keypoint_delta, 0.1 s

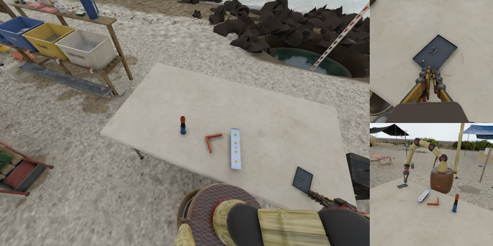R 765 944 86, -7 83 55, 99 -1 14, 6. Base. Camera 985, 0 85 53, 100 1 0

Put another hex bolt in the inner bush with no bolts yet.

R478480519502503494491504492 B500500500
